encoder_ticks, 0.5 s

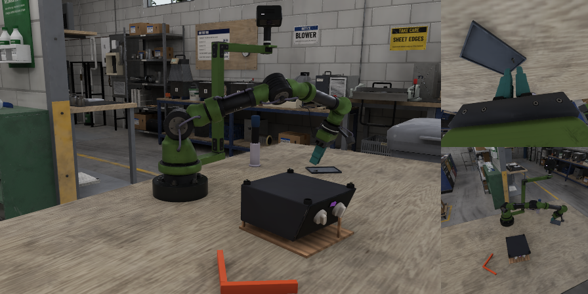R joints -42 67 45 53 -51 97 -141, 206 495 46, -37 -4 -93, 9 -100 0, 12. Camera 821 -805 378, -62 76 -20, 77 64 0
1571,2813,2560,2650,1466,3150,442,12

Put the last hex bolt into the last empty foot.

1579,2832,2561,2667,1471,3106,450,12
